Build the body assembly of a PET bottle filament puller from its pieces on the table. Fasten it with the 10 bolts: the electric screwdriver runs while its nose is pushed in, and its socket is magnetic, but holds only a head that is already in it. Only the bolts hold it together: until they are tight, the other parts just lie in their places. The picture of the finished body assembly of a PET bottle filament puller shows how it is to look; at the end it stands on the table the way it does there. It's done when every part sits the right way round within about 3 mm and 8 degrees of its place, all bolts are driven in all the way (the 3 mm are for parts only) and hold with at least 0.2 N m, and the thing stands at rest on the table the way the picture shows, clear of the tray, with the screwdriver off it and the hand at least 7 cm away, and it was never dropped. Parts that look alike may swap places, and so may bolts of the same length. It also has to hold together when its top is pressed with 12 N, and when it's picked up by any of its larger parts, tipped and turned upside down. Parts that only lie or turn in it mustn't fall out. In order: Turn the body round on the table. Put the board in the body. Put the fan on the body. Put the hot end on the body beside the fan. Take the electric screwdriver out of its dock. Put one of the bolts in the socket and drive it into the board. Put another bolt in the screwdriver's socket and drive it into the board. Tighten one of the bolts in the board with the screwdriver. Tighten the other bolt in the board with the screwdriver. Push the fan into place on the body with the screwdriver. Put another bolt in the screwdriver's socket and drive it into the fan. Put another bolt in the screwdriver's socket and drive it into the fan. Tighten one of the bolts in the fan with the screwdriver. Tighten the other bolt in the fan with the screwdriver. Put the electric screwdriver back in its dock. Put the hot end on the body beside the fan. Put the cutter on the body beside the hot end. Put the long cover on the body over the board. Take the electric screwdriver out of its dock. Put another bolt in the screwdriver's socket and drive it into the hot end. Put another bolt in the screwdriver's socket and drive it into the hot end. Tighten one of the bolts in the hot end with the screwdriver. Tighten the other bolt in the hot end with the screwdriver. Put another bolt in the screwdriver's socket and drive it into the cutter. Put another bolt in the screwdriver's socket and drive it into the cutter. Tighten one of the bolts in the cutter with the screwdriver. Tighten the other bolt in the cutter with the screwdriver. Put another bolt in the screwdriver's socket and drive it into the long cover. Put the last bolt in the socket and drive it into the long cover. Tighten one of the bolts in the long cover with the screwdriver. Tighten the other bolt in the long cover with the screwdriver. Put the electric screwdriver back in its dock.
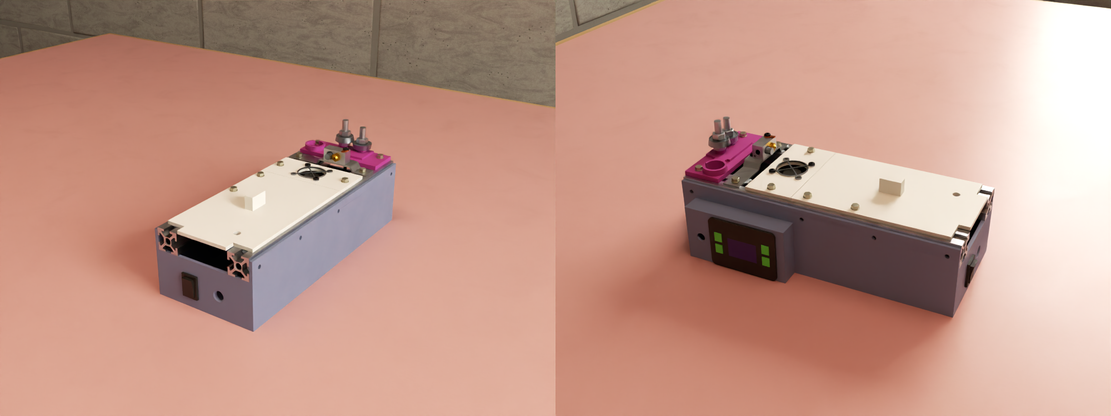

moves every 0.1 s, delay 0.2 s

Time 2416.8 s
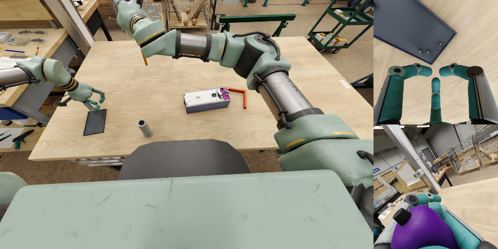C561 R444545385445500583538589525012t500503635i486492557m519488585e546553328 L380633349509599512402507516017t500516633i514492633m486492633e366546277

L493500493499491501500
hold
L501498499
L501498499500500500500
hold
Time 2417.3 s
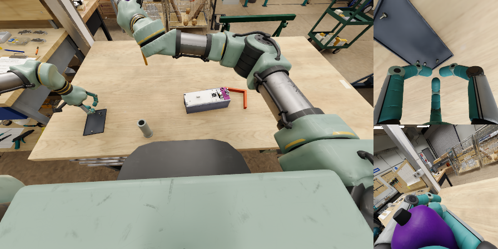C561 R444545385445500584538589525012t500503635i486492557m519488585e546552328 L375634346506599511400506500017t500516633i514492633m486492633e364547274

hold
hold
hold
hold
hold
Rt500501500
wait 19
L501501499500504500500
L500506500500509500500
L500510500500514500500
L501513500500516500500
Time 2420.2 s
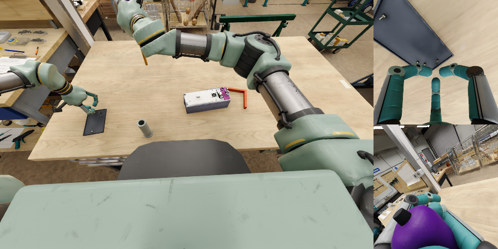C561 R444545385445500584538589525011t500503636i486492557m519488585e546552328 L375635346507599511400506503017t500516633i514492633m486492633e364547274

L501512499500513500500
L501510499500509500500
L501508499
L501507499
L501505499
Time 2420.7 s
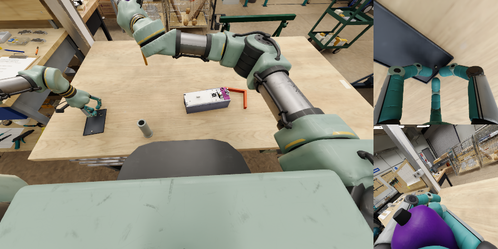C561 R444545385445500584538589525011t500503636i486492557m519488585e546552328 L375641346509599509403507522017t500516633i514492633m486492633e366550277

hold
Lt500502502
Lt500501502i499500500m501500500
hold
Lt500500502i498501500m503501500
Lt500501501i498501498m502501498
Lt500499500i495503497m505503497
Lt500497499i493504495m507504495
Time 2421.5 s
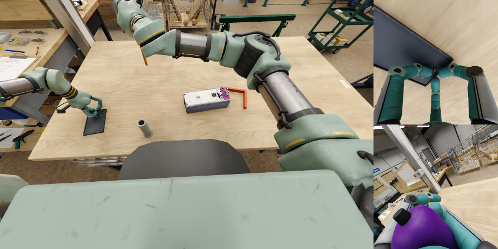C561 R444545385445500583538589525011t500503636i486492557m519488585e546553328 L374642347508599509403506523014t500514631i514492633m487492633e366551278

hold
Lt500497500i496502498
L501497499m503502499
Lt500499501i497501499
Lt500499500i497502499
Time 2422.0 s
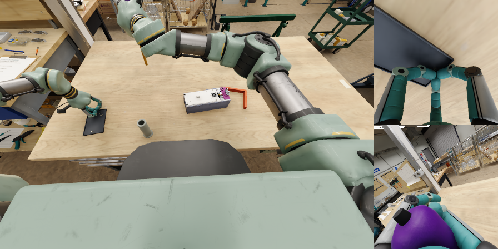C561 R444545385445500584538589525011t500503636i486492557m519488585e546553328 L375642347509599509403506523002t500510629i508496629m493496629e366552278

Lt500498500
hold
Lt500504503i504497503m495496503
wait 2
Lt500503502
Lt500503503
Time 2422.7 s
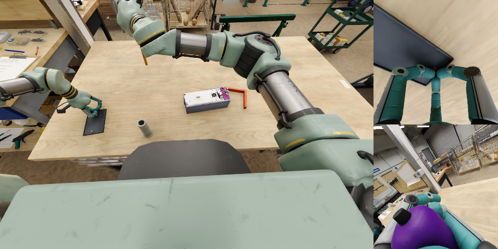C561 R444545385445500584538589525011t500503636i486492557m519488585e546552328 L375642347509599509403506523007t500511631i510494632m489494632e366551278

Rt500502498 L501500498t500503503
L501501497t500504503
L501502496501500501500t500501501i499501499m501500499
Rt500502499 Lt500498500i496502498m504502498
L501502495t500496498i494504496m506503496
Rt500503499 L501501493i494503496m506504496
L501500491499500500500t500502503i502499502m499499502
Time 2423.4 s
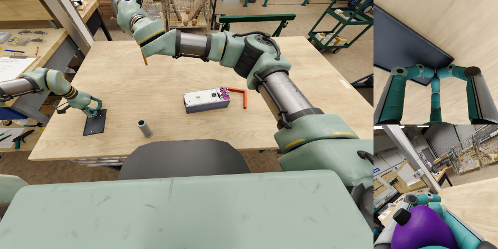C561 R443545385445500584538589525012t500503635i486492557m519488585e545553328 L374642346508599510403505523008t500511631i510494632m489494632e366551277

L501499491498500501500t500504504
L501499491496500503500t500505505
L501500492495500505500t500505505
Rt500502499 L501501492494500506500t500505505
L500501494495500505500
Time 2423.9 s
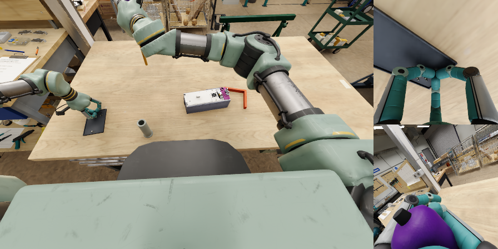C561 R444545385445500584538589525012t500504635i486492557m519488585e546553328 L374642344507599508403505523005t500510630i509495632m491494632e365551276

L500501495496500504500t500508504i503498500m497499500
Lt500509504
Lt500509504
hold
Lt500504501i502499500m498498500
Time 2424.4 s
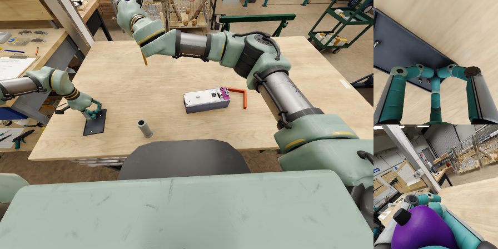C561 R443545385445500583538589525012t500503635i486492557m519488585e545553328 L374642342500600501403499523011t500513632i512493632m489494632e366549278

Lt500503500
Rt500501499i527521464 L501495499
L501489498t500501500
L501486498t500499500
Lt500497499
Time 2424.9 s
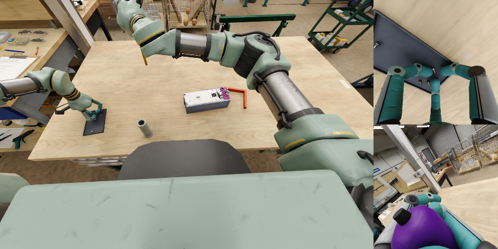C561 R443545385445500584538589525012t500503635i486492557m519488585e546552328 L374642341499600501403499523019t500520633i514492632m486492632e366549278

hold
hold
Rt500502499
hold
hold
Rt500503499
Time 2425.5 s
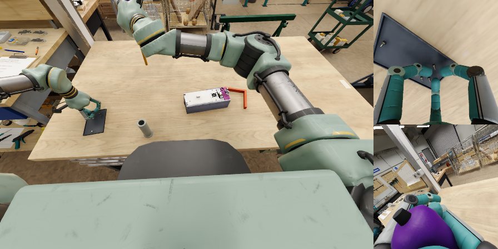C561 R444545385445500584538589525012t500503635i486492557m519488585e546552328 L374639341500600501403499523017t500517632i514492632m486492632e366548277

hold
hold
hold
hold
Rt500502499
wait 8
Rt500501499
hold
hold
hold
hold
hold
Rt500502499
hold
hold
Rt500503499
hold
L501499499500496500500
L501500498500490500500
L501502496500487500500
L500503495500486500500
Rt500502499 L501505496500490500500
Ri527520464 L501507498
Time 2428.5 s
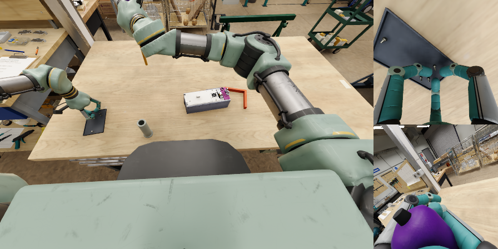C561 R444545385445500584538589525012t500503635i486492557m519488585e546552328 L374640340500600501401500511017t500517632i514492632m486491632e366549277

L501506499
L501503499
hold
Li500500501m499500501
Lt500500501
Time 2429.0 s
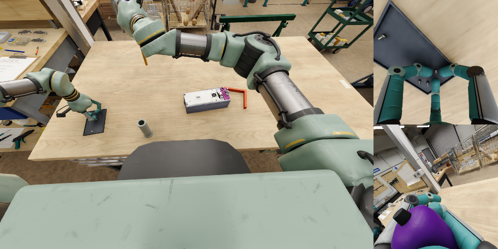C561 R444545385445500584538589525012t500503635i486492557m519488585e546552328 L374643340500600501400500504017t500517632i514492632m486492632e366550278

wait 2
Rt500501499
Li501499501
hold
Lm499500501
hold
Rt500502499 Lt500498501i499500501m501501501
Lt500499499i498501499m501501499
Lt500497498i495503497m504503497
Lt500495497i493504495m507504495
Rt500503499 Li494503497
Lm504502498
Lt500498500i497501500m503502500
Lt500498500
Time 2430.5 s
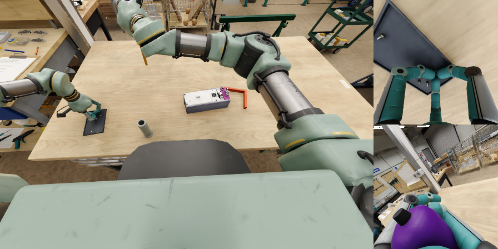C561 R443545385445500583538589525012t500503635i486492557m519488585e546552328 L374643340500600500400500504004t500511630i508495628m492495628e366550278

Li497502499
Lt500498500m503502499
Lt500500501i499500500m501501500
Rt500502499 Lt500499501i498500500
Lm502501500
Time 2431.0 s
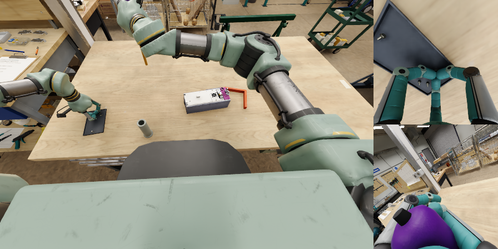C561 R444545385445500584538589525012t500503636i486492557m519488585e546552328 L374643340500600500400500505001t500509630i508496630m493496630e366550278

Lt500499500i498501499
Lt500499500
Lt500498500i497501499
hold
hold
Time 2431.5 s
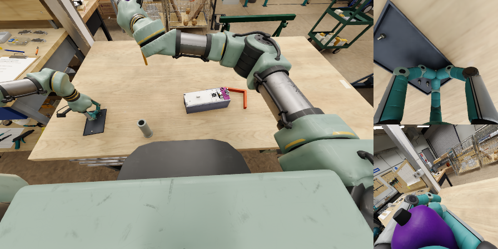C561 R444545385445500584538589525012t500503636i486492557m519488585e546552328 L374643340500600500400500505001t500509631i508496631m493496631e366550278

Lt500498499i497502498m503502498
hold
Rt500501499
hold
hold
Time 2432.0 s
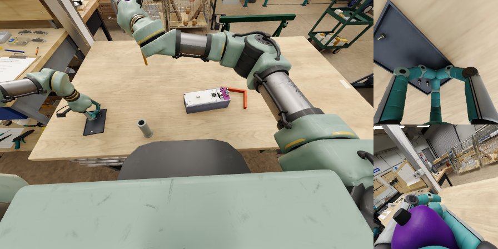C561 R444545385445500584538589525012t500503636i486492557m519488585e546553328 L374643340500600500400500505000t500508631i507496631m493496631e366550278

hold
hold
Rt500502499
hold
hold
hold
Rt500503499
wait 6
Rt500502499
hold
hold
hold
L501495498
L501488498
L503477499500498499500
L507467499501495497500
L515466501502487492500
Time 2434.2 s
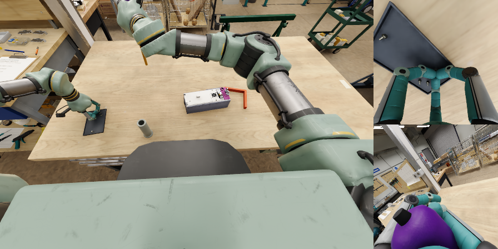C561 R444545385445500584538589525012t500503636i486492557m519488585e546553328 L374642340500600500400500505000t500508631i508496631m493496631e366550277

Rt500501499 L524472502504477486500
L532478504504469481500
L537480505503466478500
L538480505501465476500e495504489
L538479505500466475500
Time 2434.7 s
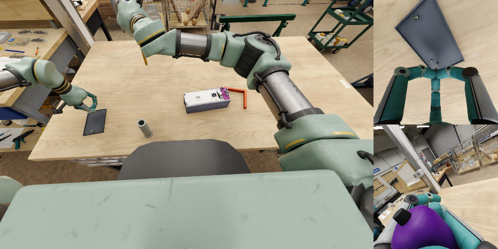C561 R444545385445500584538589525011t500503636i486492557m519488585e546552328 L382630341514599506403515480000t500508631i508496631m493496631e363547272

Rt500502499 L538480504498467474500
L538481503496468473500
L537482504493469472500
L536481505492470471500
Rt500503499 L537481505490472470500
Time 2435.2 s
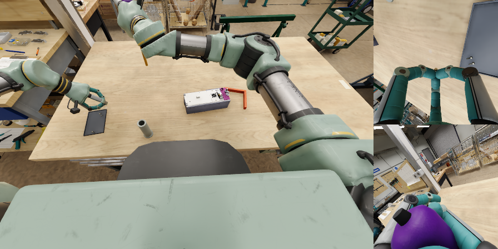C561 R444546385445500583538589525011t500503635i486492557m519488585e546553328 L400622344544588521439546435000t500508631i508496631m493496631e360550265

L538481505488474469500t500497498i497501498
L539481505486476468500
L538481506485477468500
L538481506484479467500
L538481506483482466500
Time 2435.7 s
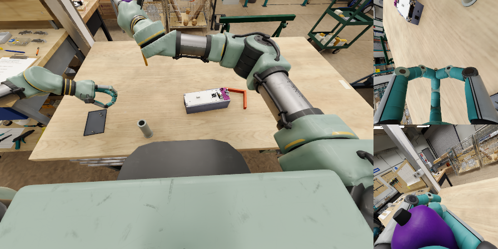C561 R444546385445500583538589525012t500503636i486492557m519488585e546553328 L417613348569565533497547412000t500508631i508496631m493496631e359554263

L537482506482484466500
Rt500502499 L537483506481486465500
L538483506480489465500
L538482506479491465500t500498499i497501499
L539481507479493466500i496502498e512523518
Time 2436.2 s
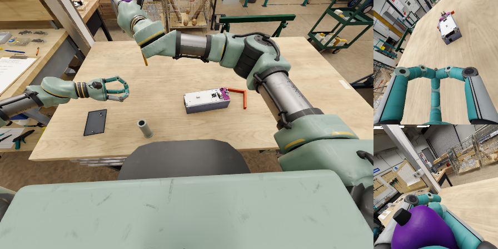C561 R444546385445500584538589525012t500503636i486492557m519488585e546553328 L434605351585534541540510409000t500508631i508496631m493496631e361561264

Ri527521464 L540483508480495467500
L540487510485497474500e516519523
L538490513491498484500
L532494512
L526497510e513505520
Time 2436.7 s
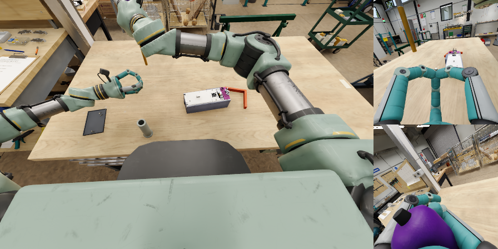C561 R444545385445500584538589525012t500503636i486492557m519488585e546552328 L452596356590502544541460418000t500508631i507496631m494496631e366571272

Rt500501499 L516498506
L509498502
hold
hold
Rt500502499
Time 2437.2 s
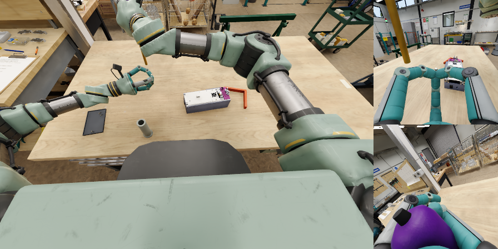C561 R443545385445500584538589525011t500503636i486492557m519488585e545552328 L462595360589499545539455420000t500508631i507496631m494496631e370573279

hold
hold
hold
Rt500503499
hold
hold
hold
hold
hold
Rt500502499
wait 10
Rt500501499
hold
hold
hold
Rt500502499
hold
R502498497
R505499491
R510500484t500503499
R514501477 L501498499
R516501474
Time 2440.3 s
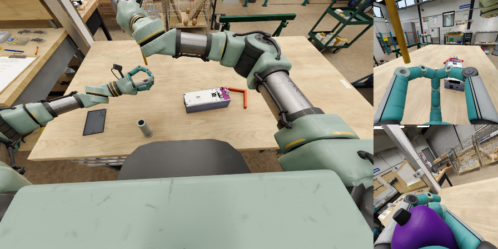C561 R444545384445500584538589525011t500503636i486492557m519488585e546552328 L462595360589499545540455420000t500508631i507496631m494496631e371573279

R515501477i527520464
R512500483
R507499490
hold
Rt500502499
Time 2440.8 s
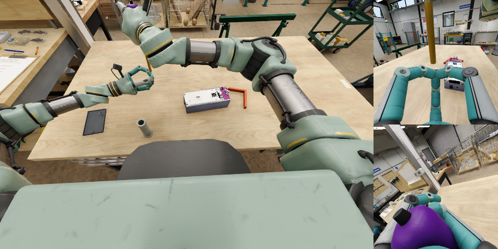C561 R450546375445500583538589525012t500503636i486492557m519488585e552555328 L462594360589499545540455420000t500508631i507496631m494496631e370573279

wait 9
Rt500501499
hold
hold
hold
Rt500502499
R502498499
hold
hold
Rt500503499
hold
hold
hold
hold
hold
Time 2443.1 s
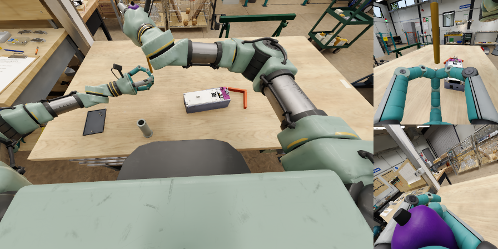C561 R450546374445500584538589525011t500503636i486492557m519488585e552556328 L462595360589499545540455420000t500508631i507496631m494496631e370573279

hold
hold
Rt500502499
hold
hold
hold
hold
hold
hold
hold
hold
hold
Rt500501499
hold
hold
hold
Rt500502499
hold
hold
hold
Rt500503499
hold
hold
hold
hold
hold
hold
Rt500502499
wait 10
Rt500501499
hold
hold
hold
Rt500502499i527521464
hold
hold
hold
Rt500503499
hold
hold
hold
hold
hold
hold
hold
Rt500502499
hold
hold
hold
hold
hold
hold
hold
hold
hold
Rt500501499
hold
hold
Rt500502499
hold
hold
hold
hold
Rt500503499
hold
hold
hold
hold
R500501499
R499505500
R499506500
hold
hold
Rt500502499
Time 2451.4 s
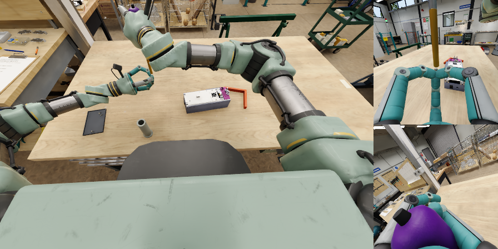C561 R450548374445500583538589525012t500503636i486492557m519488585e552557328 L462595360589499545540455420000t500508631i507496631m494496631e370573279

hold
hold
hold
hold
hold
hold
Ri527520464
hold
Rt500501499
hold
hold
Rt500502499
hold
hold
hold
hold
Rt500503499
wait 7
R501499499
R501501499
R501503500t500502499
R501504500
R501504501
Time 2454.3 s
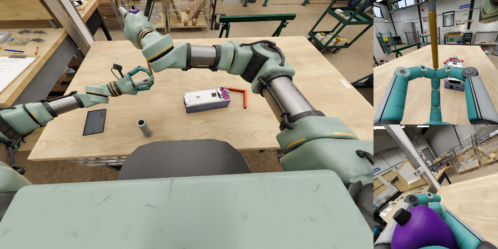C561 R450549375445500584538589525011t500503636i486492557m519488585e552557328 L462595360589499545540455420000t500508631i507496631m494496631e370573279

R501505500
R501504500 Lm503502498
Lt500497498i496503497m505503497
R501502499 Li495504496
R501502499 Lt500496498i494504496m506504496
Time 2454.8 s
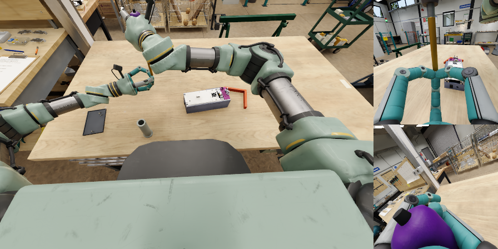C561 R450551375445501584539589524011t500503636i486492557m519488585e552558328 L462595360589499545540455420000t500508631i506495632m493496631e371573279

hold
R501502499t500501499
R501502499 Lt500496497
R501502499
R501503499t500502499
hold
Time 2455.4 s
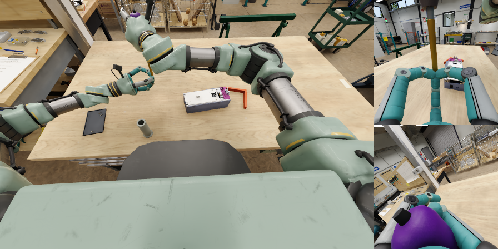C561 R449551376445502584539589524011t500502636i486492557m519488585e552558328 L462595360589499545540455420000t500507632i506495632m493496632e371573279

Li496504496
Lt500497497m506503496
Rt500503499
hold
Lt500498498i498503497m505503497
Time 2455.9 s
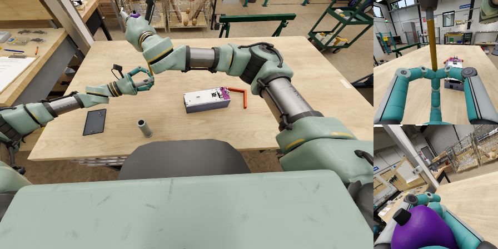C561 R449552376445502584539589524011t500502636i486492557m519488585e551559328 L462595360589499545540455420000t500507632i505495632m492495632e371573279

Lm505503498
Li497504497m506503497
Li496504496
Lt500498499i496505495m508504495
Lt500497499i495506495
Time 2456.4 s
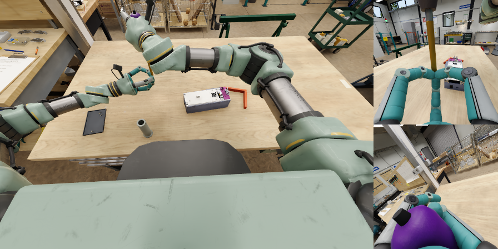C561 R449552376445501584539589524011t500503636i486492557m519488585e551559328 L462595360589499545539455420001t500507631i506494632m491496632e371573279

Li496506495
Lt500499500i498505497m507501496
hold
Lt500499499
Li499505497
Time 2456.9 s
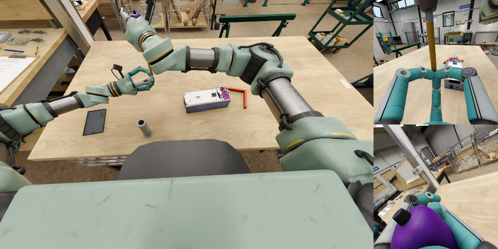C561 R449552376445501584539589524011t500503636i486492557m519488585e552559328 L462595360589499545539455420000t500507631i505494632m491496632e371573279

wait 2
Li498504497m506502497
hold
Rt500502499
hold
R501500497
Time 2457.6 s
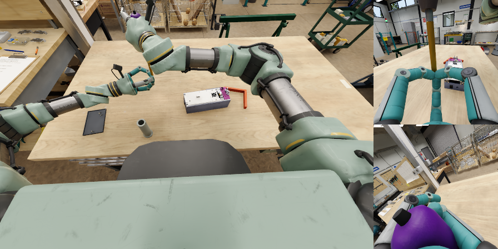C561 R449552376445501584539589524011t500503636i486492557m519488585e552559328 L462595360589499545540455420000t500507631i505494632m491497632e371573279

R501498497
R501497496
R502496496
hold
hold
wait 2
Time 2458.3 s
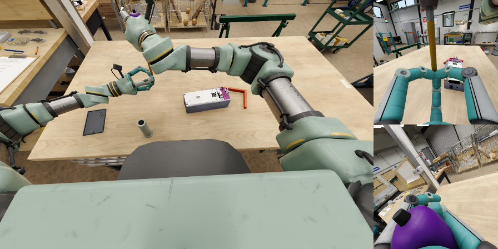C561 R450551375445501583539589525011t500503636i486492557m519488585e552558328 L462595360589498545539455420000t500507631i505495632m491497632e371573279

hold
hold
hold
hold
Rt500501499
hold
hold
Rt500502499
Lm505501497
hold
hold
Rt500503499
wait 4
R501498499499501500500t500503498 Lt500499500i498502498m505500498
Li499502499m504500499
Lt500500501i500501499m503500499
Rt500502499 Li501502499
Lt500501500
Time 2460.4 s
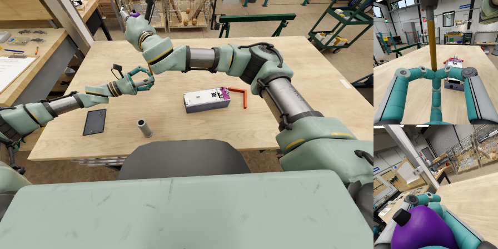C561 R449551375445501584539589525011t500503636i486492557m519488585e551559328 L462595360589499545540455420000t500507631i505495632m491497632e370573279

Lm502500499
hold
hold
R502499498 Li501501500m502499500
hold
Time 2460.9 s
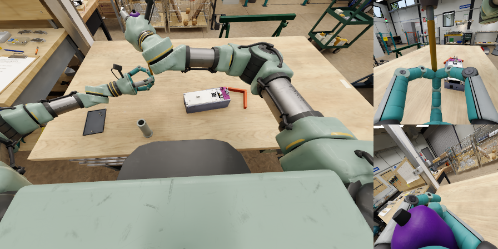C561 R449551375445501584539589525011t500503636i486492557m519488585e551558328 L462595360589499545540455420001t500508632i506495632m491497632e370573279

hold
hold
R501497498
R501494498
R501491498
R501488498
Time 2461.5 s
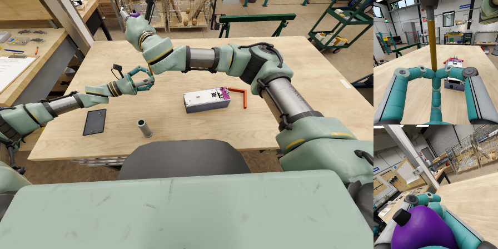C561 R450551375445501584539589525011t500503636i486492557m519488585e551559328 L462595360589499545540455420002t500508632i507494632m491496633e370573279

R501485498 Lm501500499
R501484498
R501487499
R502493499
R502496499
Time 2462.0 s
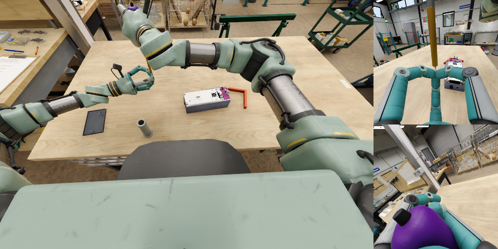C561 R449546375445500584539589525011t500503636i486492557m519488585e551556328 L462594360589498545540455420001t500508632i508495632m492496633e370573279

R501499498
R501499498 L501498499
hold
Rt500501499
hold
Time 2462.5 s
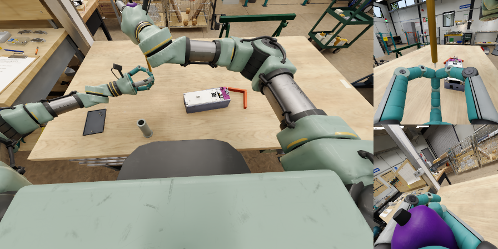C561 R449545375446501584539589524011t500503636i486492557m519488585e551555328 L462595360589499545540455420001t500508632i508495632m492496632e370573279

hold
Rt500502499
hold
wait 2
R501497499t500503499
R502495499
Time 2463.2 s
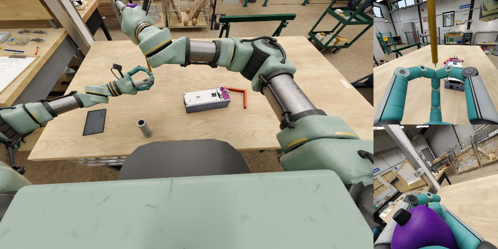C561 R449545375446501584539589524011t500502636i486492557m519488585e551555328 L462594360589499545540455420001t500508632i508495632m492496632e370573279

R503494499
hold
R502496499
hold
hold
hold
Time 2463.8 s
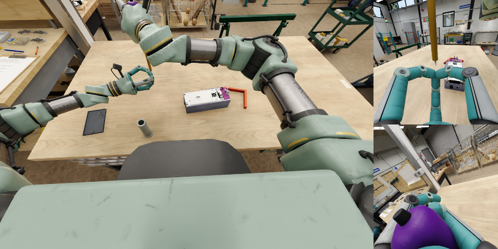C561 R450544375446501584539589524011t500503636i486492557m519488585e551554328 L462594360589499545540455420001t500508632i508495632m492496632e370573279

hold
hold
hold
Rt500502499
hold
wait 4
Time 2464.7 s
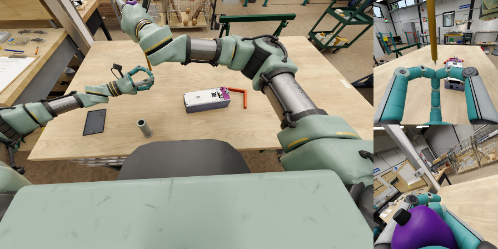C561 R450544375446501584539589524011t500503636i486492557m519488585e551554328 L462594360589499545540455420001t500508632i508495632m492496632e370573279

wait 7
Rt500501499
Ri527521464
hold
Rt500502499
hold
hold
hold
Rt500503499
